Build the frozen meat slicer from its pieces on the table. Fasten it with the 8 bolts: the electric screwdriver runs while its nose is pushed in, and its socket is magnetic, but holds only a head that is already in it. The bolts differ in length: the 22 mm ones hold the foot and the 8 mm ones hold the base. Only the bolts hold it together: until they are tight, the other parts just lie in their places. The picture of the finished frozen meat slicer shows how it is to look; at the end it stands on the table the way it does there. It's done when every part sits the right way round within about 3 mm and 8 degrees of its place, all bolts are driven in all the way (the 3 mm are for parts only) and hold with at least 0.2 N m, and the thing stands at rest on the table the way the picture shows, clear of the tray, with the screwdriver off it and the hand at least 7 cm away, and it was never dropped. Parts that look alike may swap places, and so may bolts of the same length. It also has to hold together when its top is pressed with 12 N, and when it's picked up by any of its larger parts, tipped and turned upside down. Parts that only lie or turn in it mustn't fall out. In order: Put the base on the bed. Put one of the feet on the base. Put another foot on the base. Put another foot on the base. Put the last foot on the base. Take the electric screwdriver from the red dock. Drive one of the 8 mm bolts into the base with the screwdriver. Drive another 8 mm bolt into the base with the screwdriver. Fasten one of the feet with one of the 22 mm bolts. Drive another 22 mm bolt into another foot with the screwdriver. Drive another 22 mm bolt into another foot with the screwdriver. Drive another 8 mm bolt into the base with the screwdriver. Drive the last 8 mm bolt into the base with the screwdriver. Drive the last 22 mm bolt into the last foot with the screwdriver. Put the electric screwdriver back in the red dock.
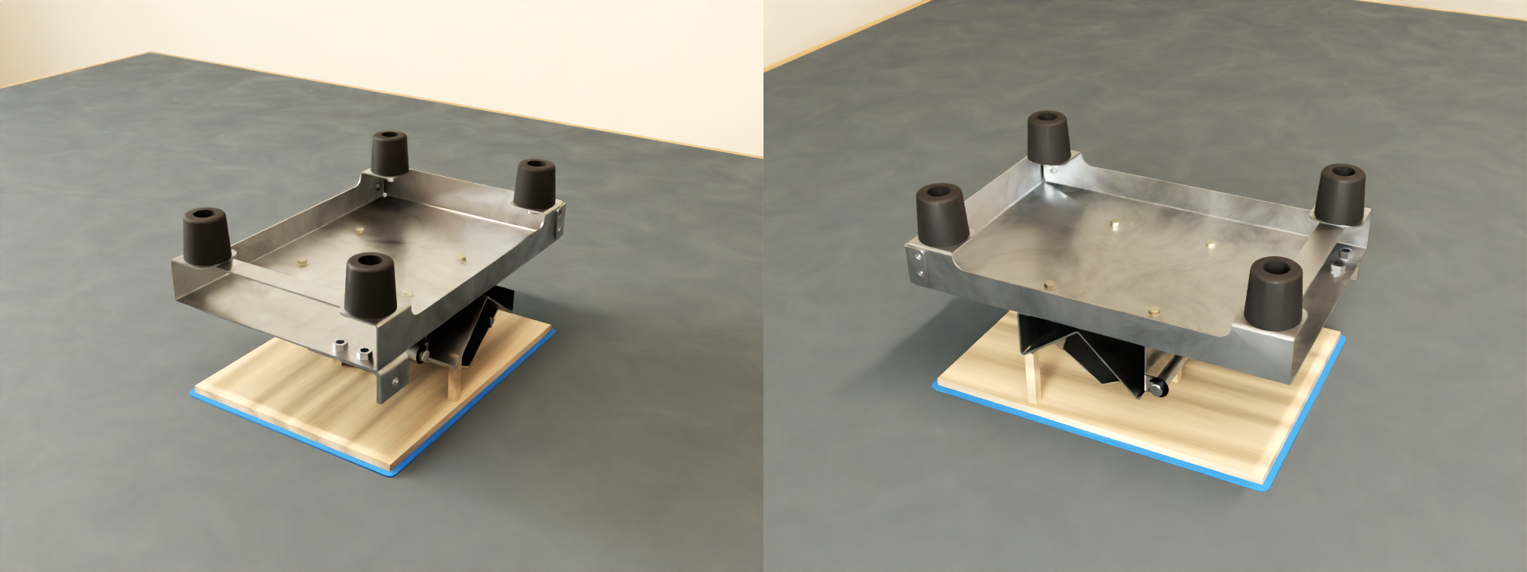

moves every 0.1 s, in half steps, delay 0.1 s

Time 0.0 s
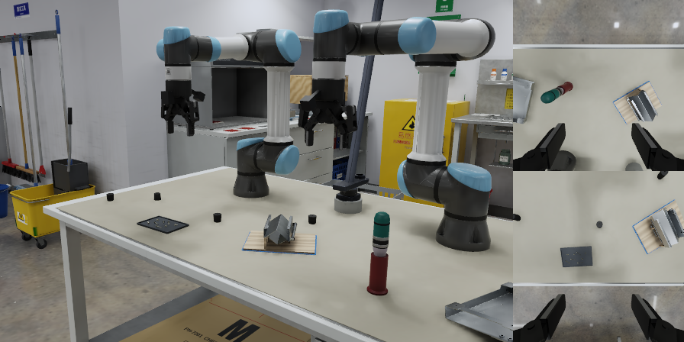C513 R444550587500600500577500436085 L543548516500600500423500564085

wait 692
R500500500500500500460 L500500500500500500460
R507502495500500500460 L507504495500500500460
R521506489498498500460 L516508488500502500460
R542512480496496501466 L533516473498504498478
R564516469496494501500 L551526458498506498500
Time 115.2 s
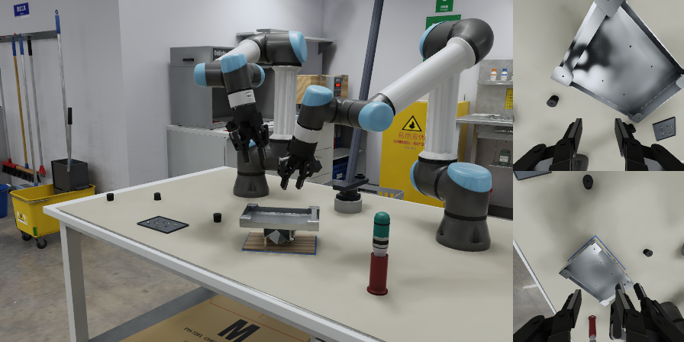C513 R502566585521597487579491561048 L528587582477594525410489458046

R530492570508536503500 L495490495500532516500
R536502568508534503500 L493490497500532516500
R541512563508534503500 L493488497501532518500
R546524556508536503500 L493490495499532518500
R549532550508536503500 L493490495497532521500
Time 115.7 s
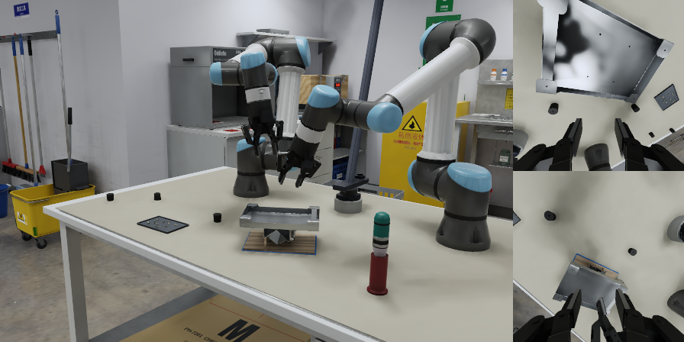C513 R511567601515598488594490533048 L526585581471590532405475484046

R551540543506536501500 L495490495497530521500
R552548537506536501500 L495490495495528521500
R553554531507536503500 L493490495493528523500
R550556523508536503500 L493490495493528523500
R547558516506536501500 L493490495493528523500
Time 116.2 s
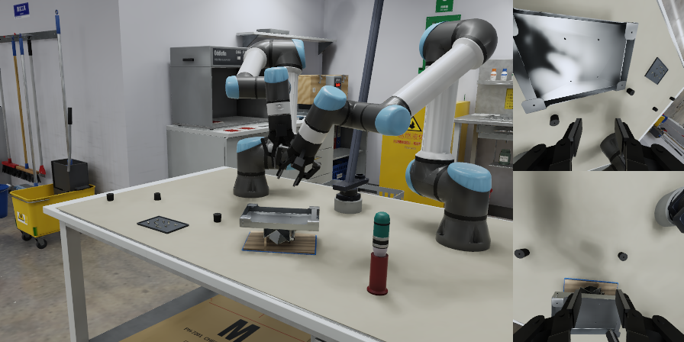C513 R526581612508599491600492495048 L524581580462584538413454515046

R546560510506536501500 L493490497495528523500
R548564507507536503500 L493490495495528523500
R547564505507536503500 L493490495493528523500
R547566503506536501500 L493490495493528523500
R544568500506536501500 L493490495493528523500
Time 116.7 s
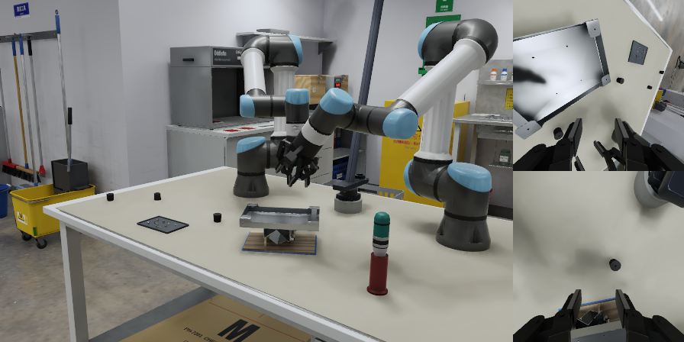C513 R539598614502600496592496461048 L523579579455578544432438539046

R544570496506534501500 L493490495491528523500
R539564492504532501500 L491490495489526524500
R533558489502528500500 L491490495490524526500
R523546491502520500500 L493492493488522528500
R511528494502512498500 L495492493488522528500
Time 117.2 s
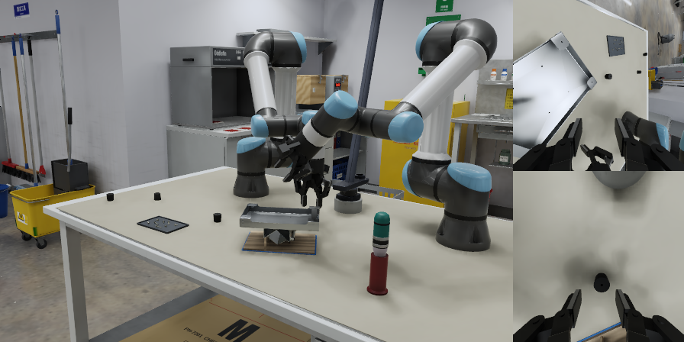C513 R548615612499600500578501438048 L521576577448571548460431560046

R504514497 L493490493488522526500
L493492493488522526500
L493492493488522526500
L491492493488522526500
L491492493488522526500
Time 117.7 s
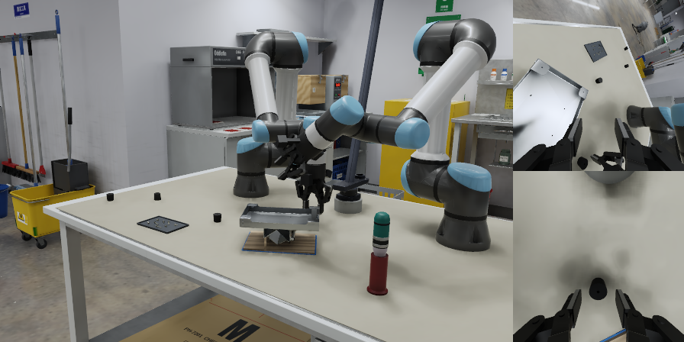C513 R549616612501600500577500436048 L519574575442564551488432572046

L493490493488522526500
L493490493486522528500
L491492493484520529500
L491492495484518527500
L491492495484516527500
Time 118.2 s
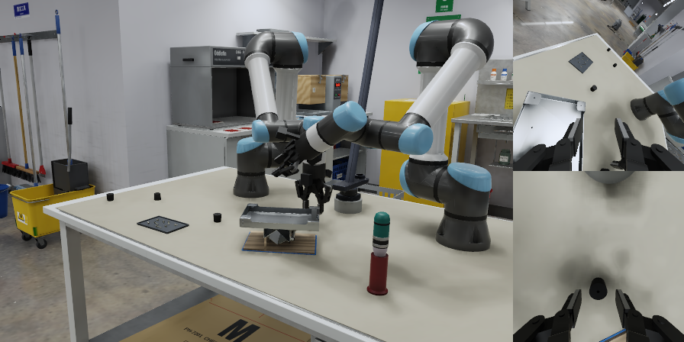C513 R548616612501600500577500436048 L517571573437556554523446581046

L493492493484516529500
L493492493482516529500
L491492493482516529500
L491490493484516529500
L493490493484516529500
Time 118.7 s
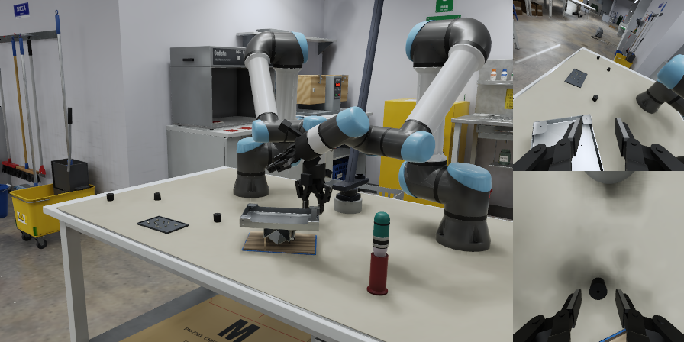C513 R548616612501600500577500436048 L514569572432548556545467583046

L493490495482516529500
L493492495482516527500
L493492495485514524500
L495492495487512522500
L497496496492508515500
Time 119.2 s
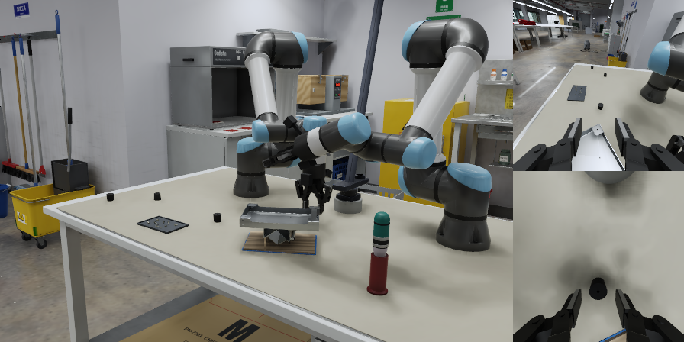C513 R548616612501600500577500436048 L513566570429539559562496578046

L498498498495504509500
hold
hold
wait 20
R500506500
R500512498
